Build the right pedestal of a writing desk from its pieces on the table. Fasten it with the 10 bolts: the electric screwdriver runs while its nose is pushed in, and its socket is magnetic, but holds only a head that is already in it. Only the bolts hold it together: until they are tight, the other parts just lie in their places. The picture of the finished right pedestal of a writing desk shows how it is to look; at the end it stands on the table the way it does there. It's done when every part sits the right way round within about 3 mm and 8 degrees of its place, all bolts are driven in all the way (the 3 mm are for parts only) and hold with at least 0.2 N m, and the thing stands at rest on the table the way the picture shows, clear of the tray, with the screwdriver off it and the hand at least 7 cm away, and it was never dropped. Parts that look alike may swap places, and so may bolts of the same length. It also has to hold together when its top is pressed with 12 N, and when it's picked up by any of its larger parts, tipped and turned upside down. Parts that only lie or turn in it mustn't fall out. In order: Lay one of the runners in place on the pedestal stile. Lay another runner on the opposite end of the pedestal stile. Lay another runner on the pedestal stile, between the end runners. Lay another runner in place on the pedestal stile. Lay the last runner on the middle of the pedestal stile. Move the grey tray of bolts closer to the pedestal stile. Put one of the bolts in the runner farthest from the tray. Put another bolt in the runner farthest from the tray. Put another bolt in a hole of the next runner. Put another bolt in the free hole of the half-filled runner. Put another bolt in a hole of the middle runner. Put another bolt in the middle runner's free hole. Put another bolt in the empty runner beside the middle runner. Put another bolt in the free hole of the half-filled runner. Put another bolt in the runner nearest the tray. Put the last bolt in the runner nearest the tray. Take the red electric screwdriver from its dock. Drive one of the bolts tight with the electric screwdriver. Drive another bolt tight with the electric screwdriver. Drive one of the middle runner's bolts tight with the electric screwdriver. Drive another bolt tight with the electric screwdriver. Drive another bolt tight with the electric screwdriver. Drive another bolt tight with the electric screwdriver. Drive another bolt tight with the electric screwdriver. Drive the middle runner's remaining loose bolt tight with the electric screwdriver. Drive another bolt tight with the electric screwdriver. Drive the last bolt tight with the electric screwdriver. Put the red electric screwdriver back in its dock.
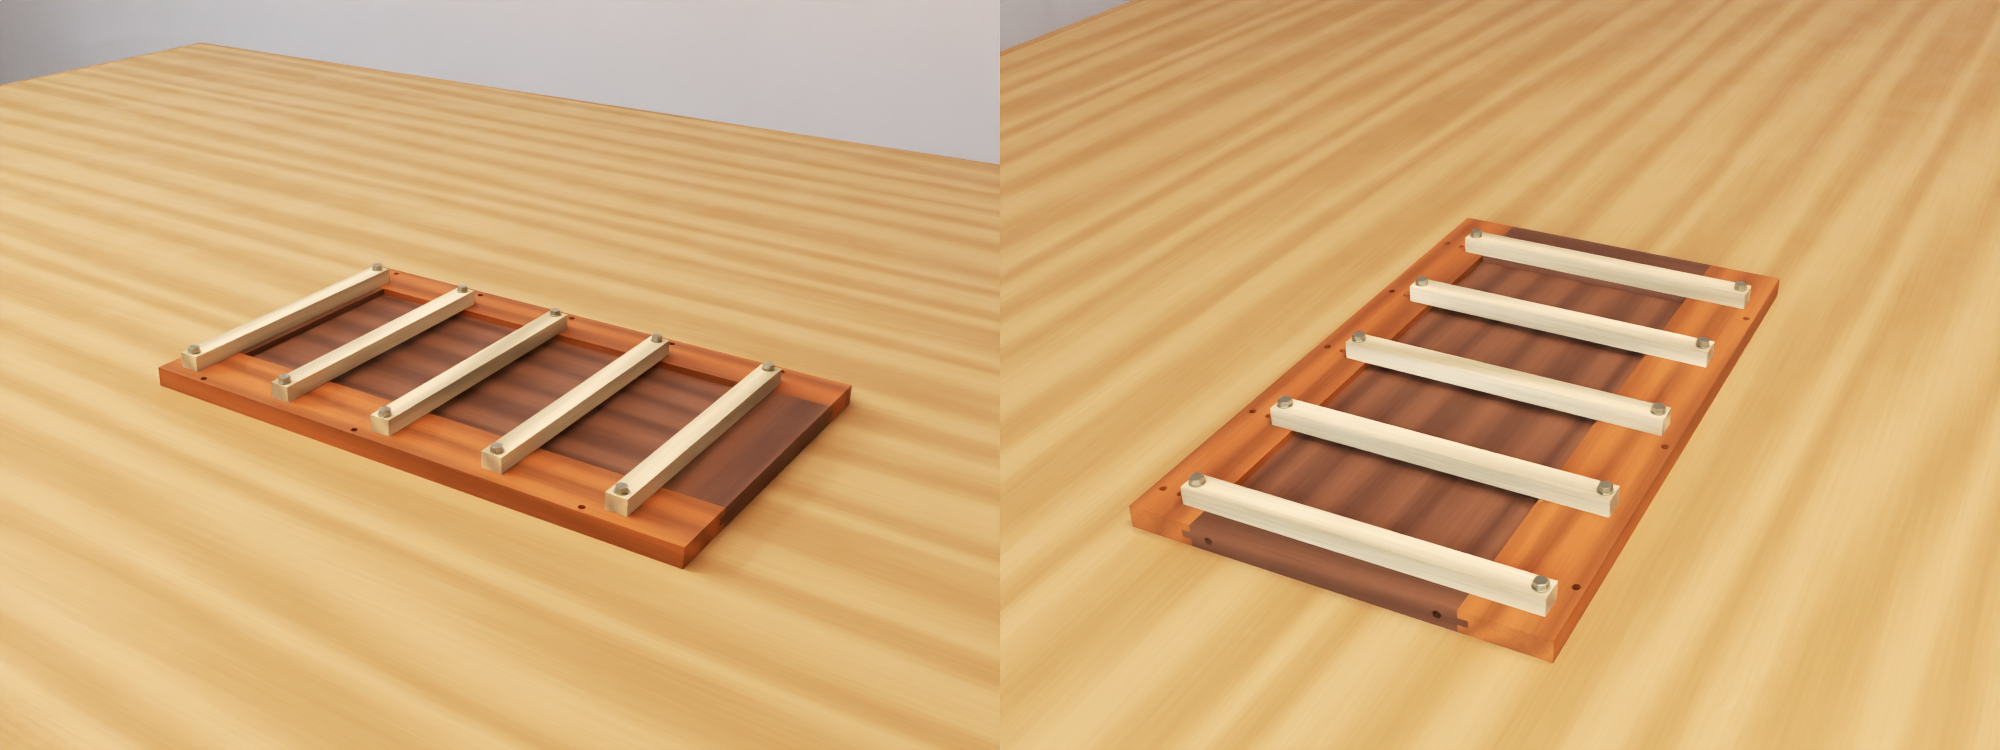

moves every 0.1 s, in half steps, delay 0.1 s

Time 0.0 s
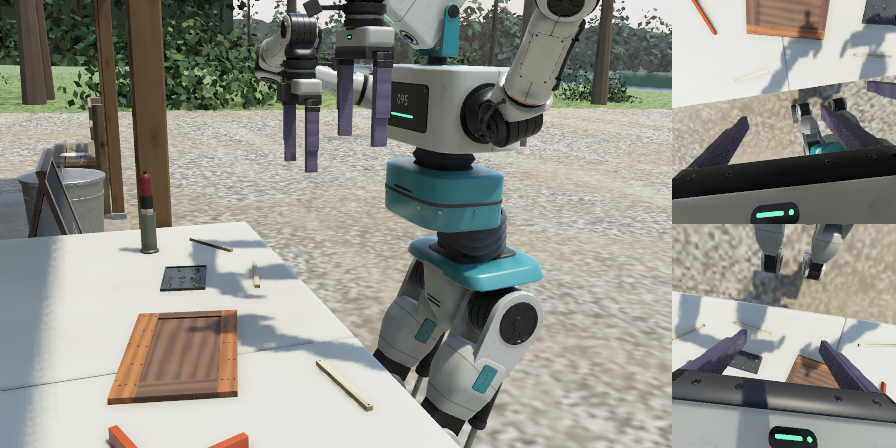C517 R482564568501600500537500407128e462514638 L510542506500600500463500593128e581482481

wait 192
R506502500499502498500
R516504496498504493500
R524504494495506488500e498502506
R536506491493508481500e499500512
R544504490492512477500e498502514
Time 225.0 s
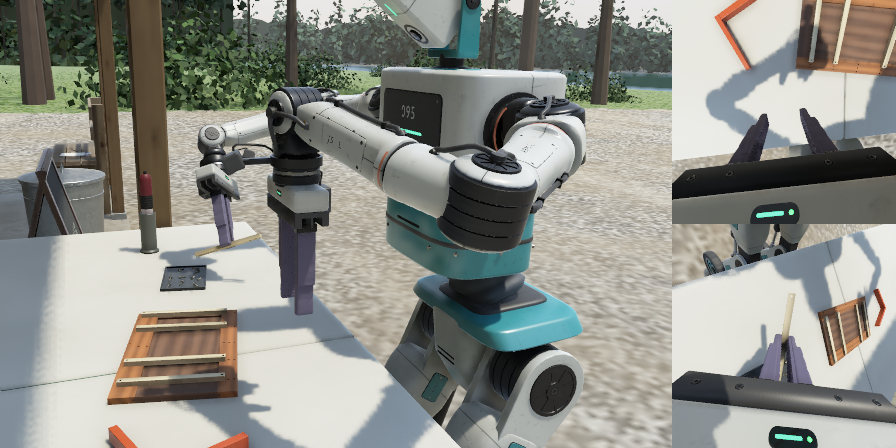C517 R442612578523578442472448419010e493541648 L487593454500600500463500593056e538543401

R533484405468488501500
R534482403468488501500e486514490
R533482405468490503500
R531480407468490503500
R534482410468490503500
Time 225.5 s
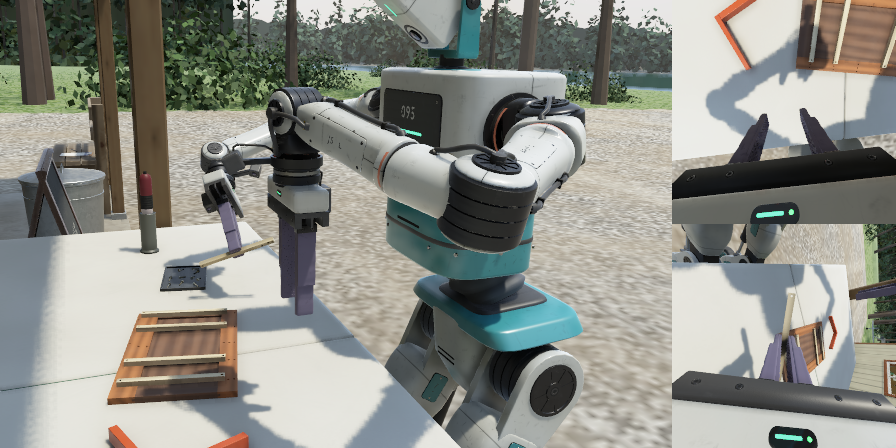C517 R452607551530558424482426436010e489546645 L487594454500600500463500593056e538543401

R534482408468492503500
R532482407467492505500
R531480407469494506500
R532480407467494505500
R532482407467496505500
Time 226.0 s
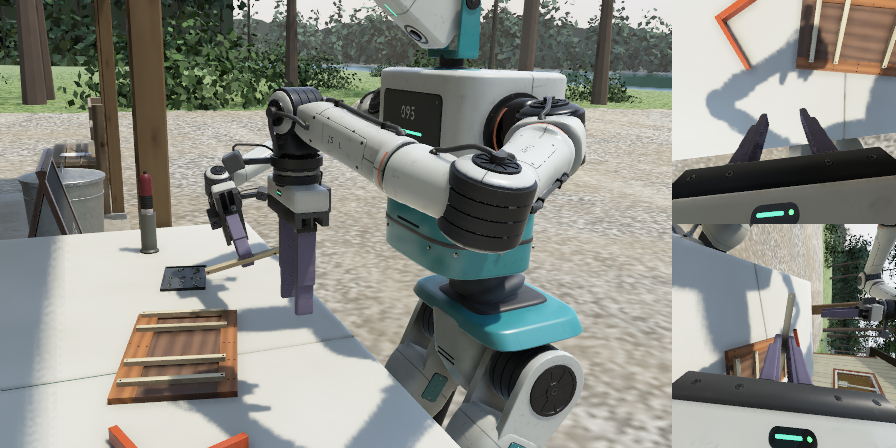C517 R461602526535535413490409460010e484556639 L487593454500600500463500593056e538543401

R532482409467496505500
R534480410467496505500e503578451
R527482418471500506500e513582448
R524486430474500505500e519574449
R520488445480500505500
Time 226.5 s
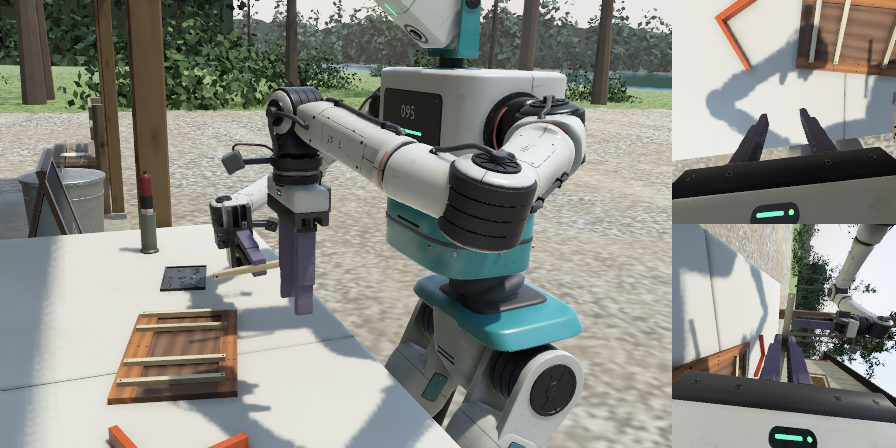C517 R469597501538509408496401489010e483576626 L487593454500600500463500593056e538543401

R513492462487502503500
R506496479493502502500
hold
hold
hold
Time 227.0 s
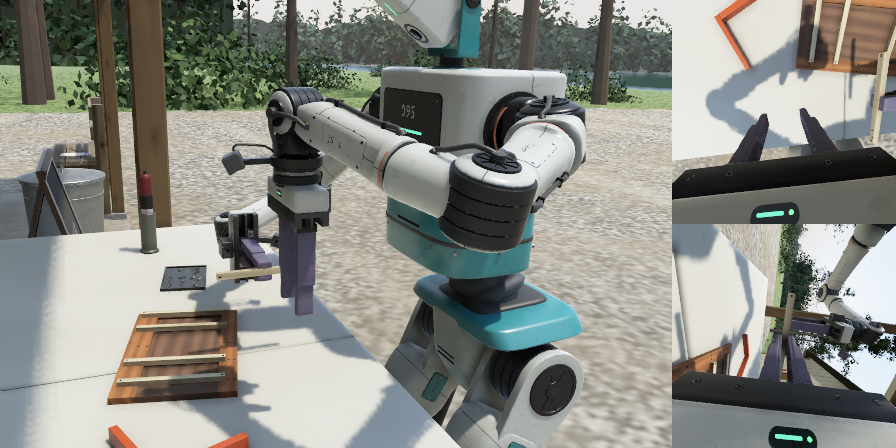C517 R472595492537499407499400500010e485584619 L487593454500600500463500593056e538543401

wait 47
R500500500501500502500 L505500495
R496502499502498509500 L512498487
R492504498501498519500 L524498474
R490506497502498530500 L536498460
R486506498505498541500 L549496445
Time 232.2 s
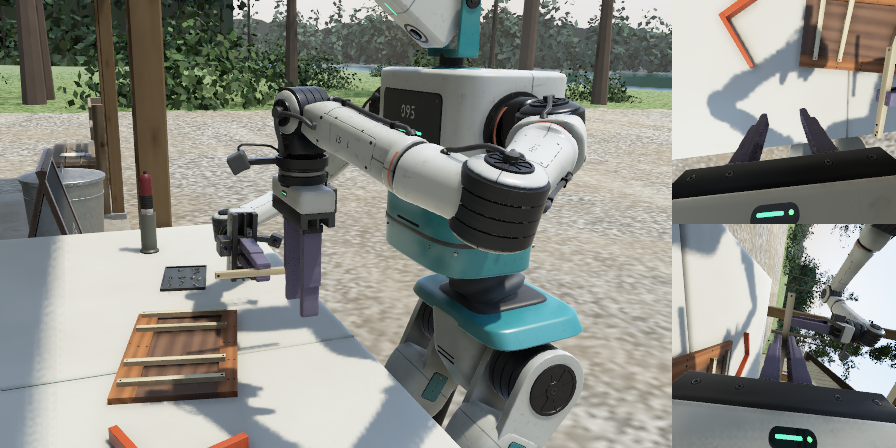C517 R472596491538503407507400500010e484583618 L490593451500600500463500593056e542543399

R482508499507496550500 L559496431
R480510498506492552500 L564496427
R480510498506490552500 L564494427
R480510498508488552500 L561494432
R480510498508486552500 L554494441
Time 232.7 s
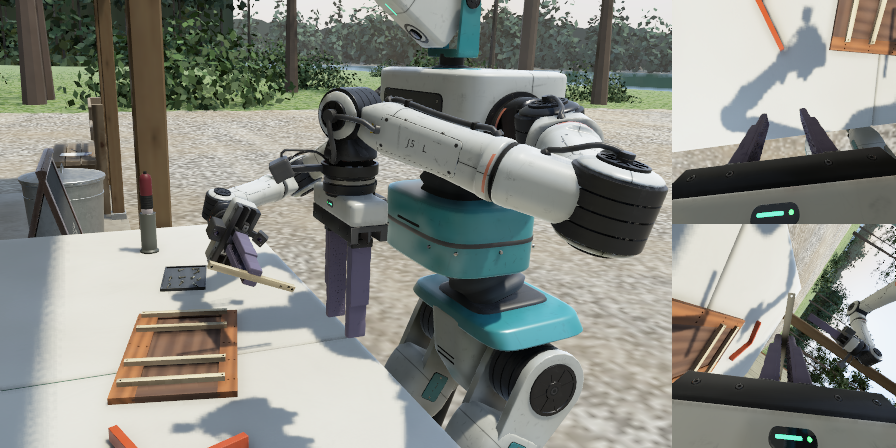C517 R467598491537524410550413497010e479578618 L506592433500600500463499593056e568541392

R480510498507484550500 L543496452
R479510500507482550500 L528496468
R479510500509480548500 L516498482
R477510500510478546500
R477510500510474546500
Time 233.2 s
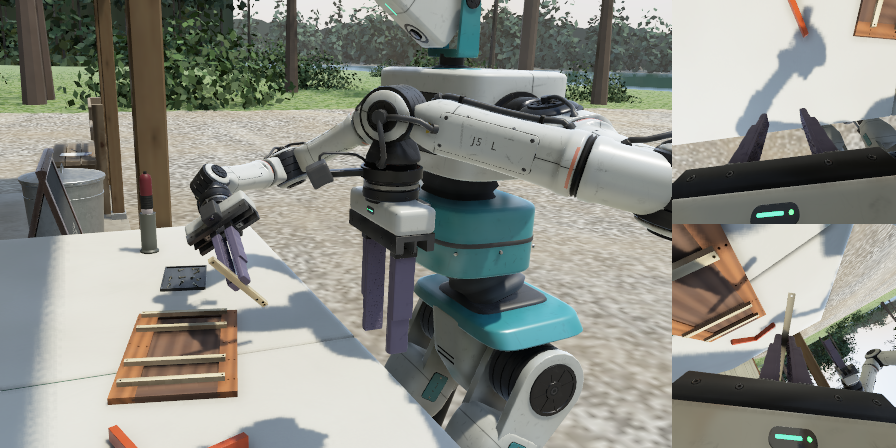C517 R461601491533548419585447503010e472572613 L516591421500600500463500593056e584538392

R479508500510472546500 L500500500
R479508500510472544500
R479510500511470543500
R477508502511468541500
R479508502511466541500
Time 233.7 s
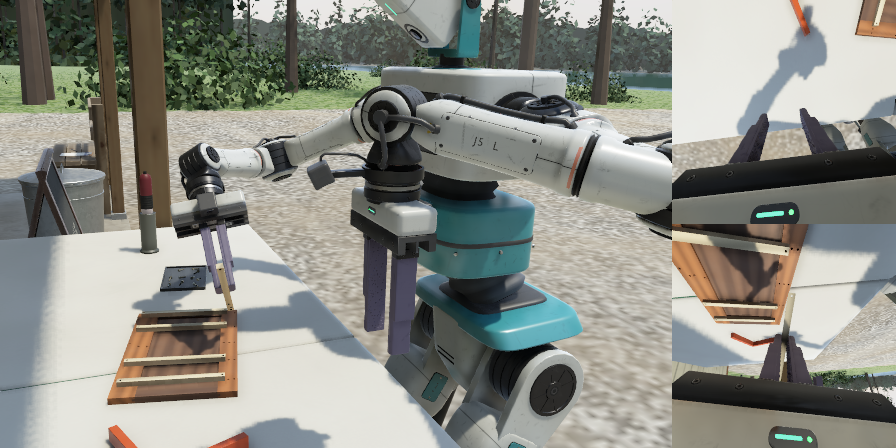C517 R455603491528568433596486526010e465567606 L517591421500600500463500593056e584538392

R479508502512464539500e478472469
R479508502512464537500
R479506502513462535500
R478506504514460533500
R478506504516460532500
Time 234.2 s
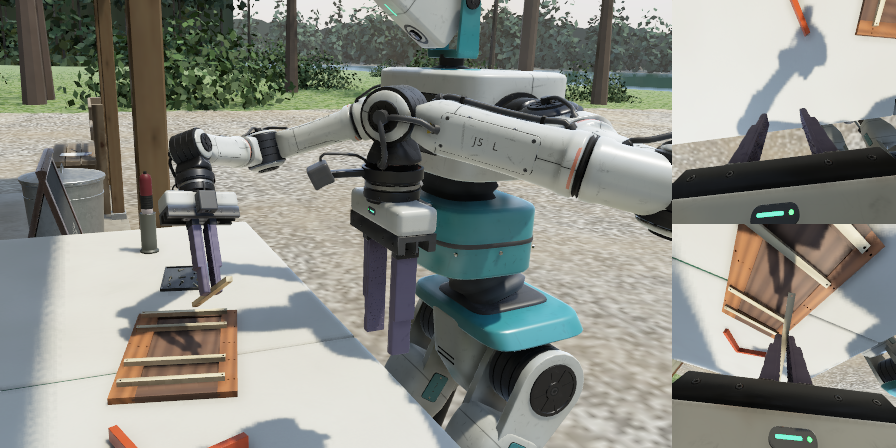C517 R449606492521584450581514557010e459560596 L516591421500600500463500593056e584538392

R479506502517460530500
R479506502515458527500
R476506504516456525500
R476504504518456524500
R478504504519454522500
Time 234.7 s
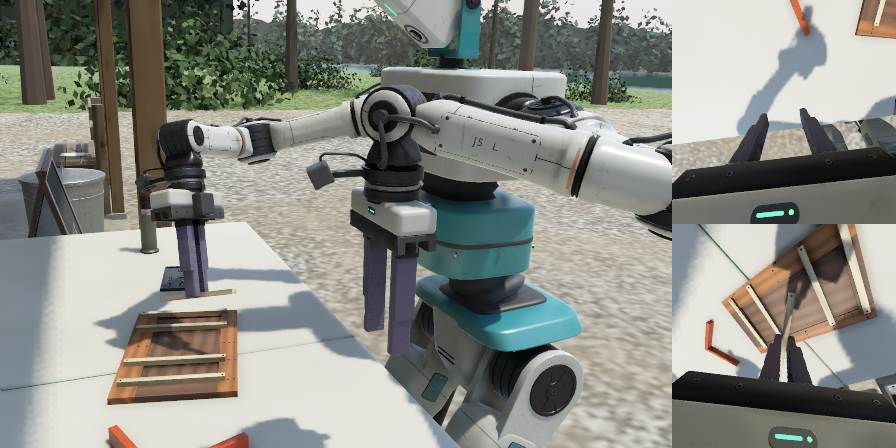C517 R443607493513595470545521587010e456554584 L516591421500600500463500593056e584538392

R478504504519454520500
R476504504520454518500
R479510502520458516500
R481522501518462511500e503484461
R485534502512470508500 Le500492500
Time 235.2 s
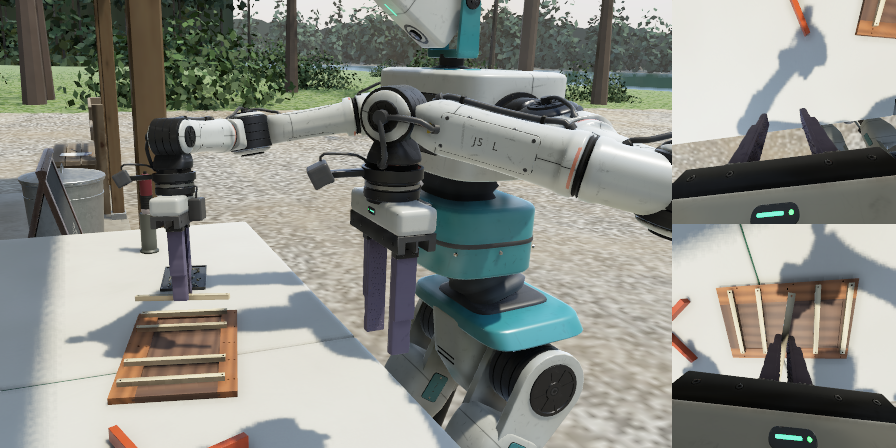C517 R437609494504600492501508600010e455548571 L516591421500600500463500593056e584538392

R491542504509482505500
R497540503505490504500
R500534500
R499522498
hold
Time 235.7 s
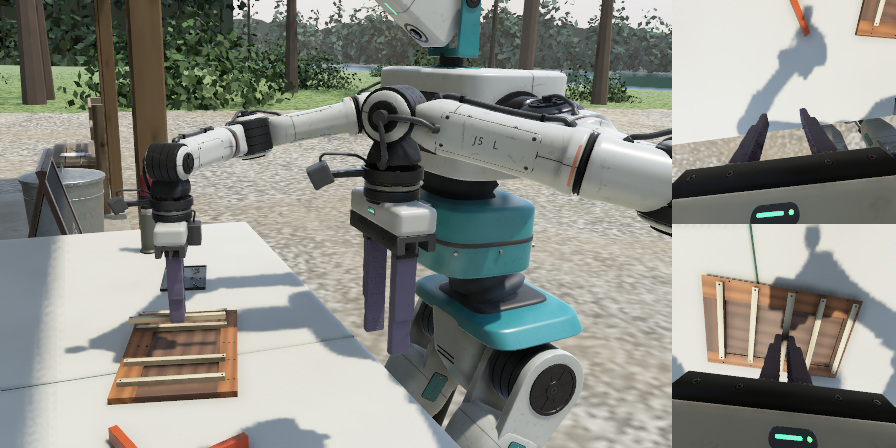C517 R435619494500600500484500599010e456549566 L516591421500600500463500593056e584537392

R500502500
hold
hold
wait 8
R500504500
R500508500
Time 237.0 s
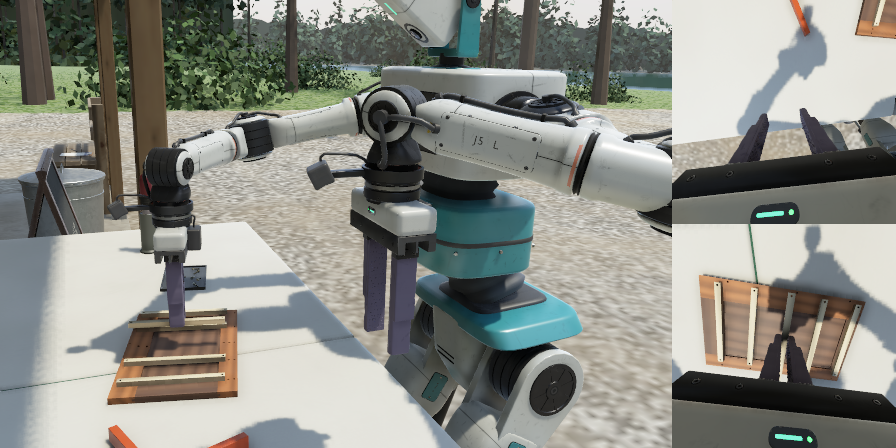C517 R434620494500600500484500599010e457550566 L516591421500600500463500593056e584537392

R502516501
R502524501
R500528500
R500528500
R500522500
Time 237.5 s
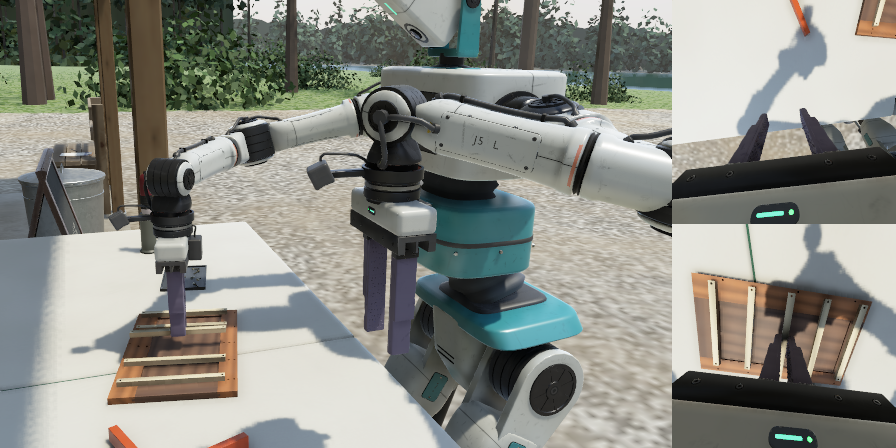C517 R435625494500600500484500599010e457552566 L516591421500600500463500593056e584537392

R500516500
R500512500
R500510500
R500506500
R500506500
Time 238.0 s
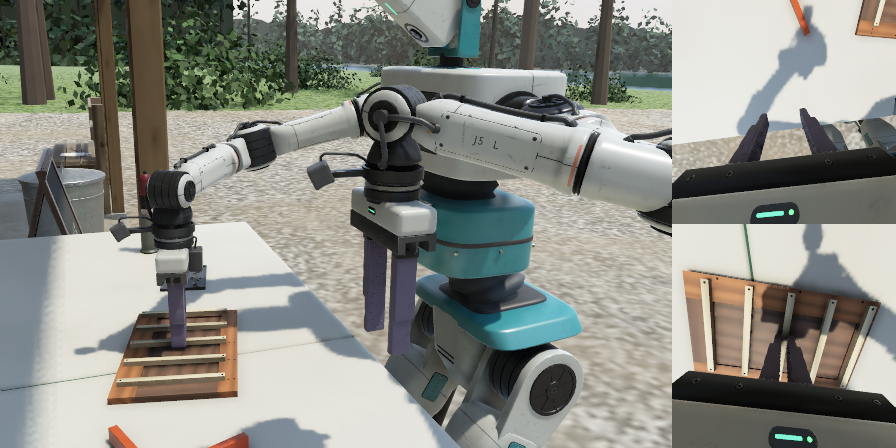C517 R435630494500600500484500599010e458554565 L517591421500600500463500593056e584537392

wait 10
R500504500
hold
R500502500
R500500500500500500520
hold
hold
hold
hold
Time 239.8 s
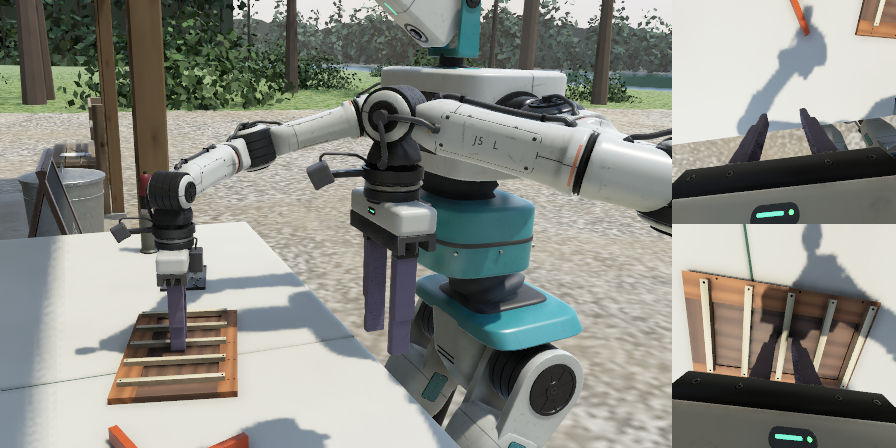C517 R435630494500600500484500599030e458554565 L516591421500600500463500593056e584537392

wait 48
R500498500
R500492500
R500482500
R499470504500502500500
R497462510500506500540
R495460524500512500540
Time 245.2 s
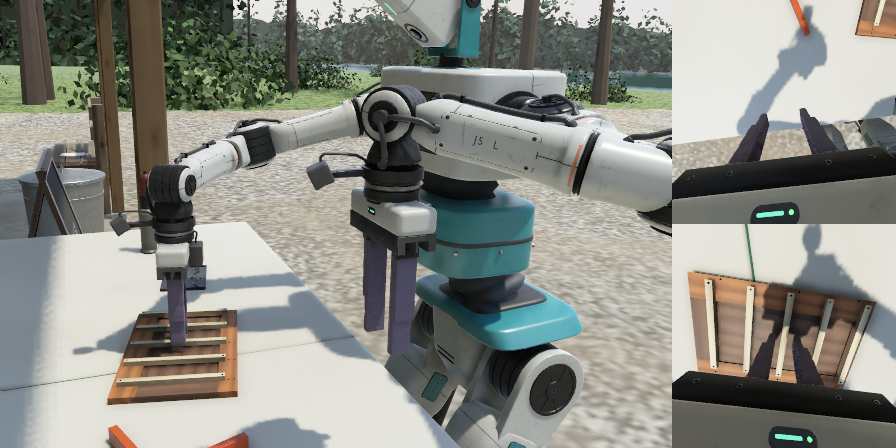C517 R435626494500600500485500599030e457553566 L516591421500600500463500593056e584537392

R490466541501520498540
R484478562501532498540
R480488578500540500540
R479494588500544500540
R480498592501546498540e502494580
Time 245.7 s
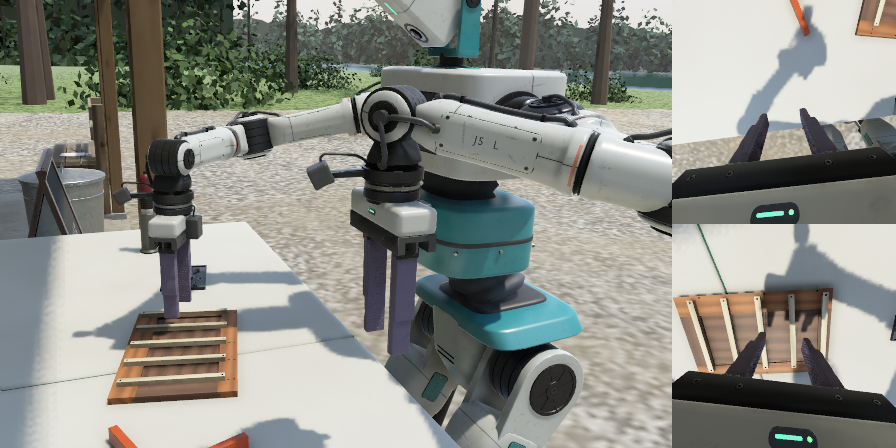C517 R431618508500600500509500600071e455550579 L516591421500600500463500593056e584537392

R480498592501548498526
R480498592500548500500
R480498592500546500500
R480498594501546498500
R478498593501546498500
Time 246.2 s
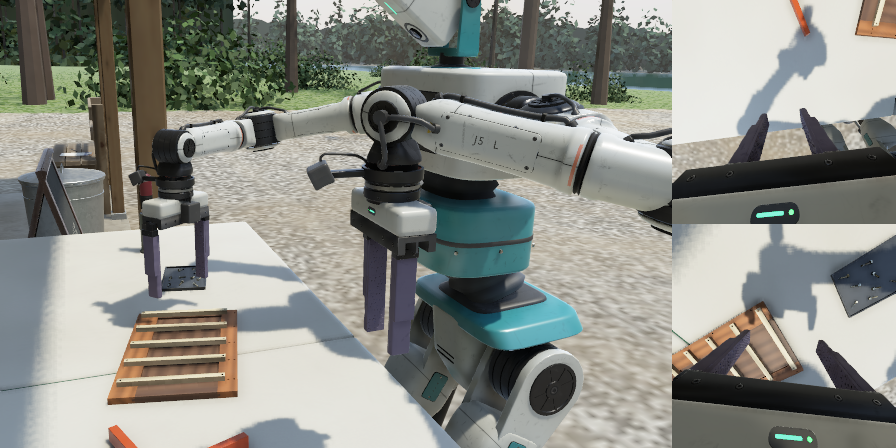C517 R426617533500600500552500585118e458550602 L516591421500600500463500593056e585537392

R478498593502548499500
R478498592502548501500
R480498592500546500500
R480498594500546500500e528484554
R478498592501546498500
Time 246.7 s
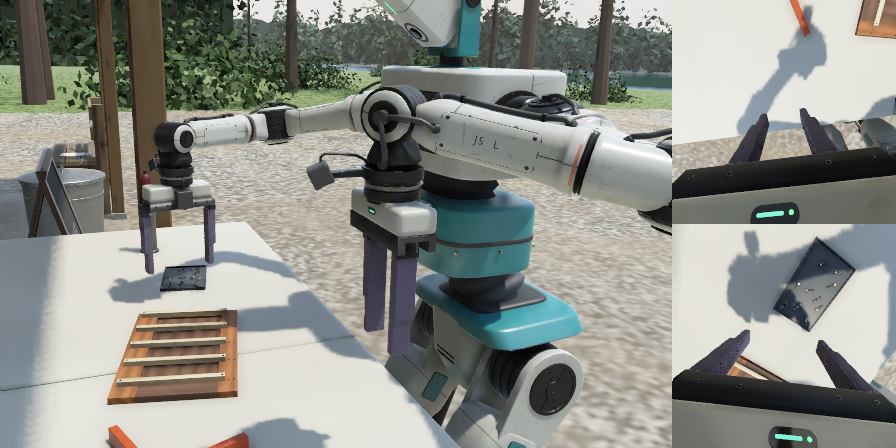C517 R420617559500600500584500554118e465548619 L516591421500600500463500593056e585537392

R481498580501540498500
R485498567500534500500
R489498547502524501500
R494500529502514501500
R496500513
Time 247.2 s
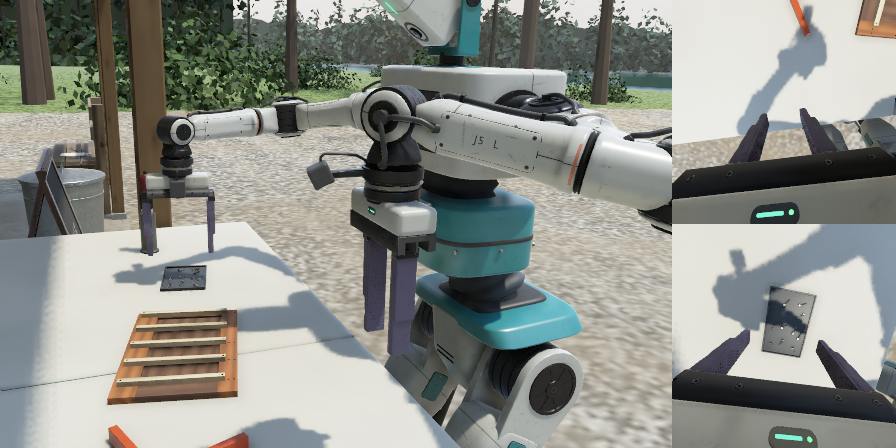C517 R415616579501600500598499521118e472545629 L516591421500600500463500593056e585536392

R499500504500502500500
hold
hold
hold
hold
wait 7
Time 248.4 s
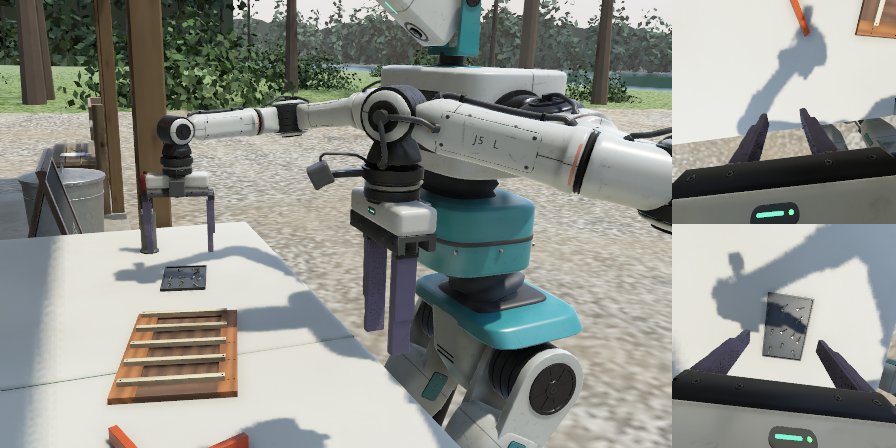C517 R415616581501600500598499518118e472545630 L516591421500600500463500593056e584536392

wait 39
R499508502
R499516502
R501530502
R503540505
R503548505
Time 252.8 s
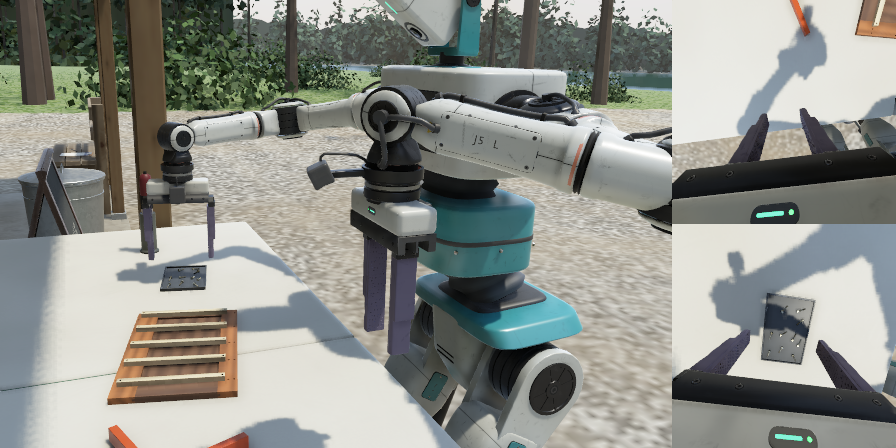C517 R415621581501600500598499518118e472547630 L516591421500600500463500593056e584536392

R501548502500498500500
R501540502
R501528502
R502518501
R500510500
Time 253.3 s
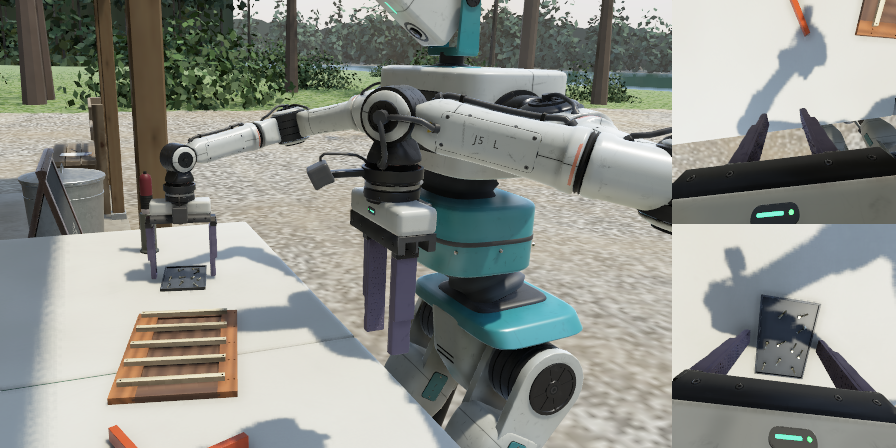C517 R416632582501600500598499519118e473550629 L516591421500600500463500593056e584536392

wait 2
R500500500500500500460
R500500500500500500460
R500500500500500500460
hold
R500500500500500500460
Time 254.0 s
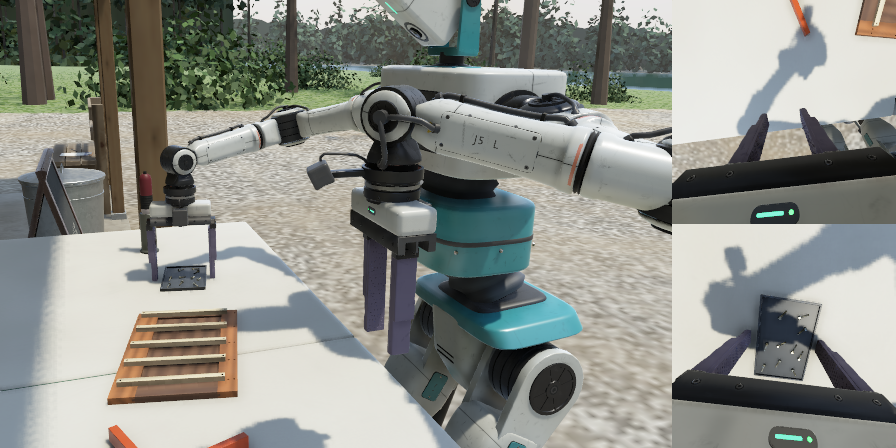C517 R416633582501600500598499519104e473551629 L516591421500600500463500593056e584536392

R498500499499500502490
R498500499499500502490
R498500499500500500490
hold
hold
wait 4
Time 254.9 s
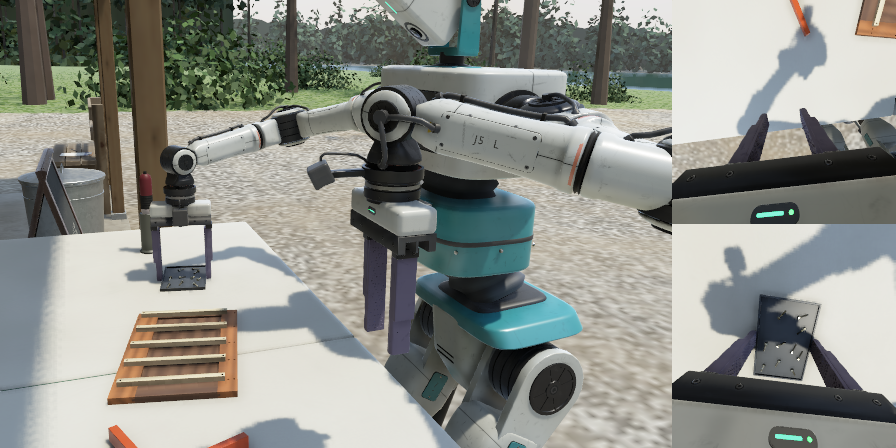C517 R416633582501600500598499519096e473551629 L516591421500600500463500593056e584536392

hold
hold
hold
hold
hold
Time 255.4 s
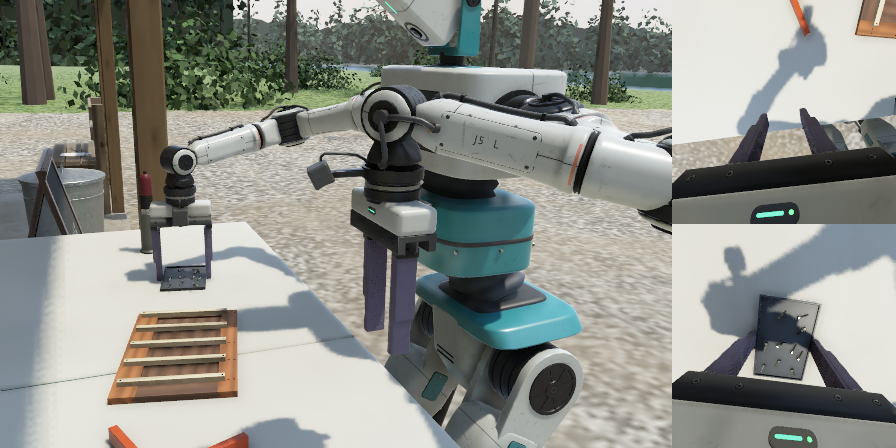C517 R416633582501600500598499519096e473551629 L516591421500600500463500593056e584536392

hold
R498496499
R498492499
R498486499
R499478498
R503472497499498502500
R505466495499494502500
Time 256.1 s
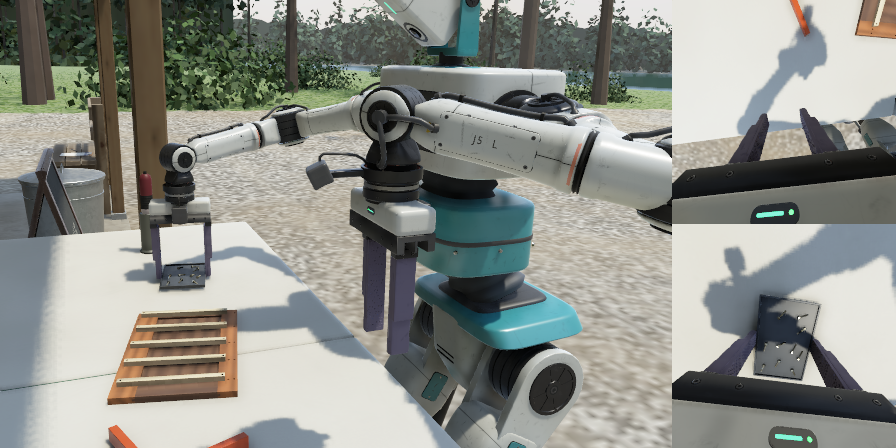C517 R416631582501600500598499519096e473550629 L516591421500600500463500593056e584536392

R509466490500488500500
R514472487500484500500
R519480485500478500500
R522486481500474500500
R525490478500472500500
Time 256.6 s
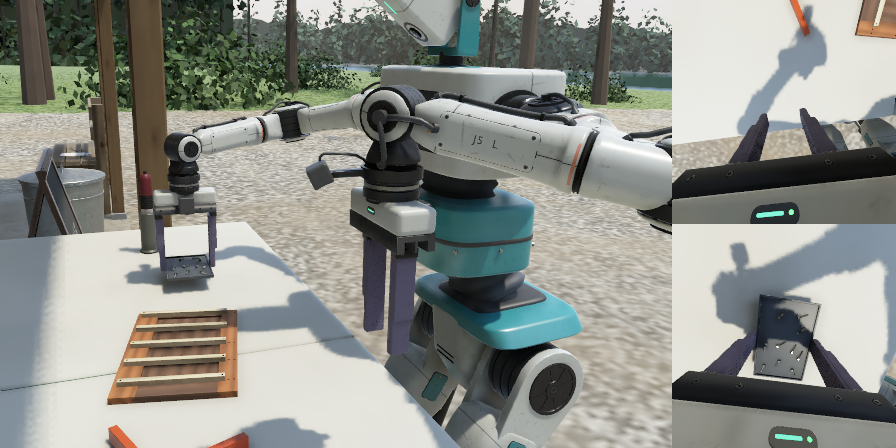C517 R419625579501600500594499534096e473548630 L516591421500600500463500593056e584536392

R527494479500470500500e499494502
R527494477498468499500
R528494475498466499500
R528494475500468500500
R527496477500468500500
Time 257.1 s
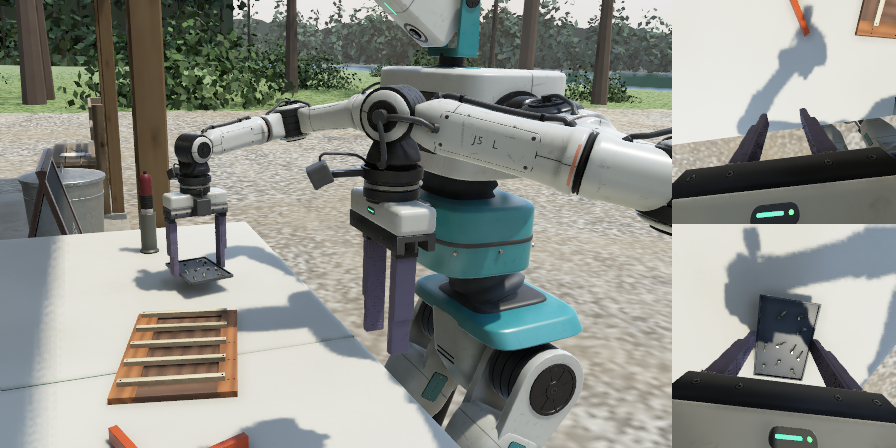C517 R427625573500600500579500561096e474548631 L516591421500600500463500593056e584537392

R527496479501470498500
R524500482501474498500
R519504483498478499500
R516508486498482499500
R511510491500486500500
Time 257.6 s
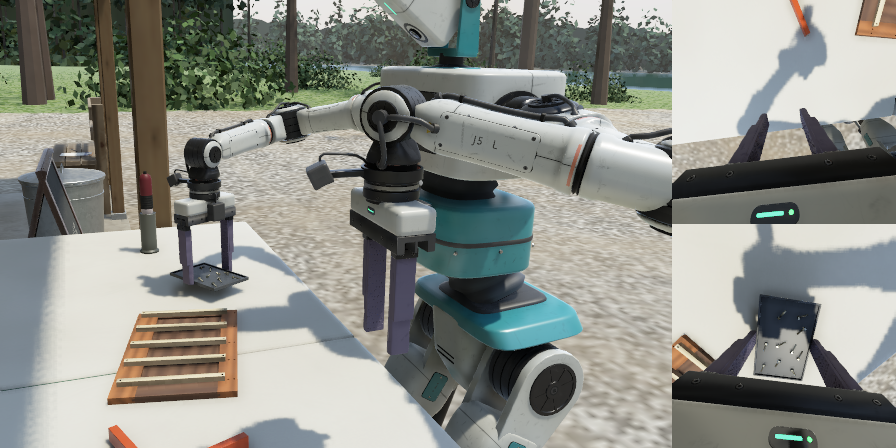C517 R433626567501600500561500579096e473549630 L516591421500600500463500593056e584537392

R508512494500492500500
R505514497500496500500
R502514499
R500508500
R501504498
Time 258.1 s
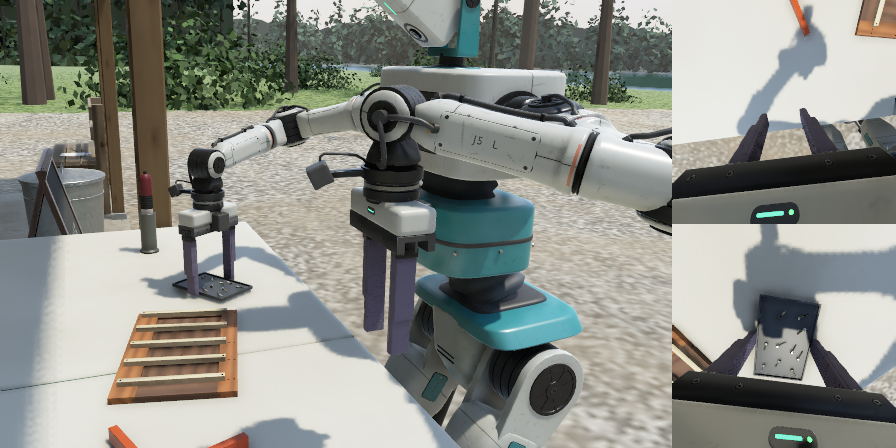C517 R434632566501600500556499583096e473551629 L516591421500600500463500593056e584537392

R501500498
R500502500500500500522
hold
hold
hold
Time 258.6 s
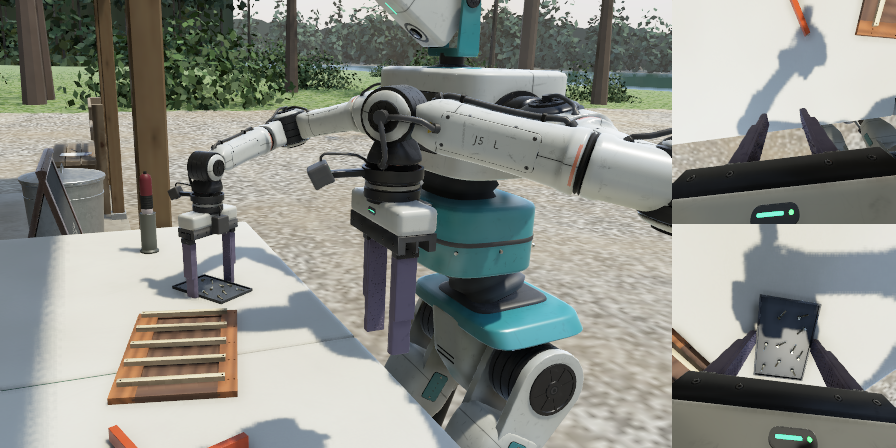C517 R434632566501600500556499583108e473551629 L516591421500600500463500593056e584537392

R502502501
hold
hold
hold
R502500501
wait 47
R500494500
R500488500500500500460
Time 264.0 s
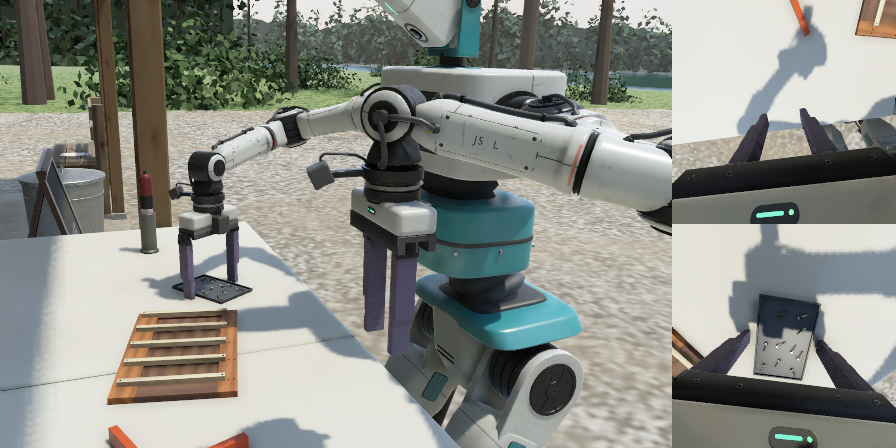C517 R435633566501600500556499583118e473551629 L516591421500600500463500593056e584537392

R498480501503504503460
R497472503507508504460
R498470508517518507460e485488485
R499474512526528510460
R496482515533538516460
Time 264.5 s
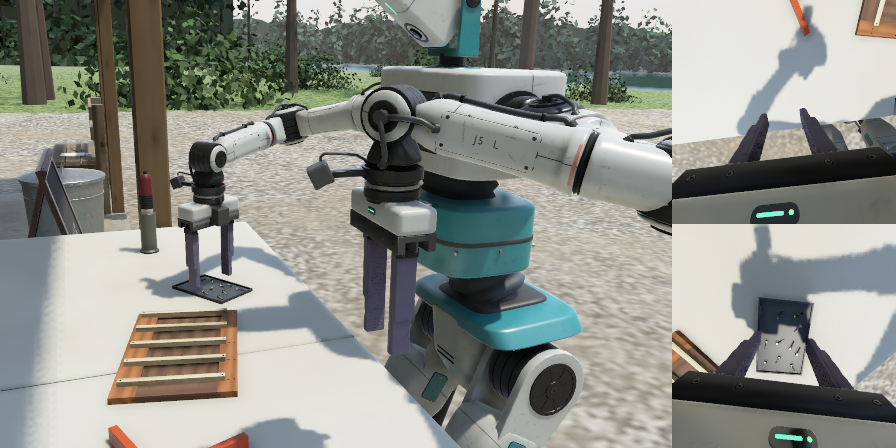C517 R434627567498600507562496578078e472549628 L516591421500600500463500593056e584537392

R495488517537544523460
R496492520540546528475
R496494520539544532500e467510439
R496498515533536530500e471496442
R497502512525528524500e475486449
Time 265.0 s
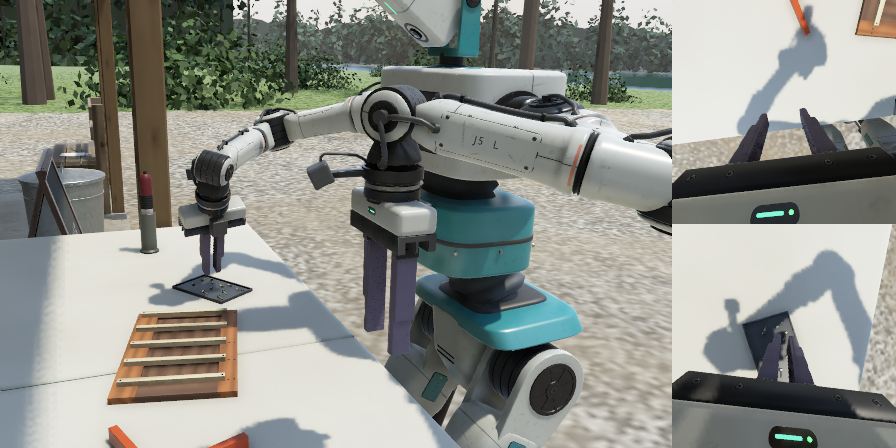C517 R433623572487589543589492545013e463551615 L516591421500600500463500593056e584537392

R500506508516518517500e483486464
R500508506510510509500
R499506502
hold
hold
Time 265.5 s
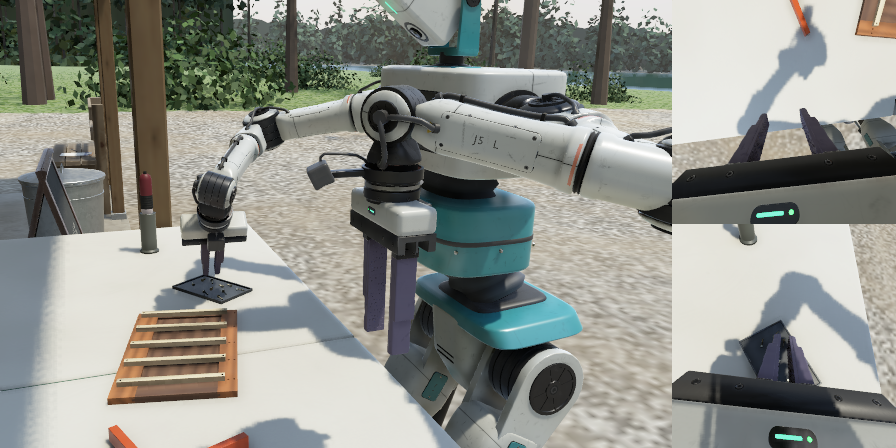C517 R433625575483580558596499529013e460550606 L516591421500600500463500593056e584536392

hold
hold
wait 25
R498500499e496492499
R494500498
R487502494e494488490
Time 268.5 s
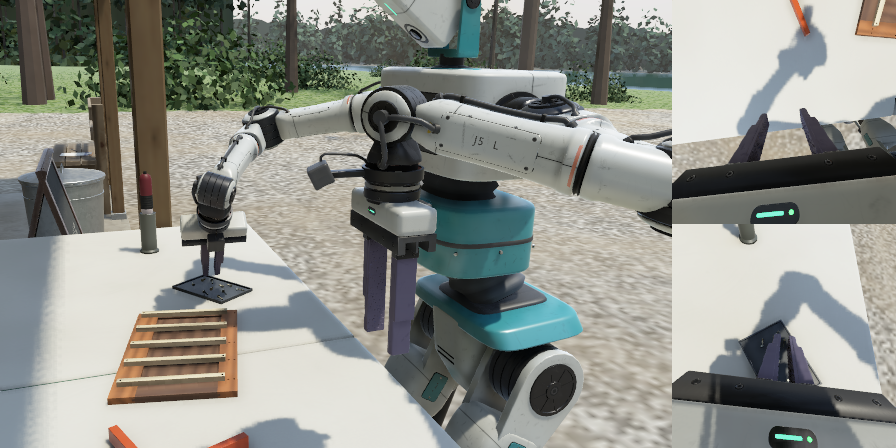C517 R432625574483580558596499530013e459549606 L516591421500600500463500593056e584537392

R477506493500498500500e492482483
R467508491
R466510488500498500500
R472512490499496502500
R481514495
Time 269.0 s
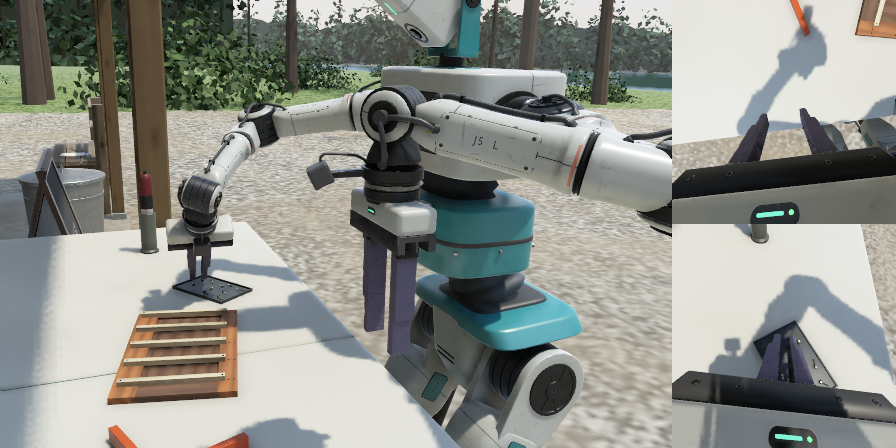C517 R425627572482580558595499531013e457547601 L516591421500600500463500593056e584537392

R488514497
R494514498
R500512500
R502508501
R500504500
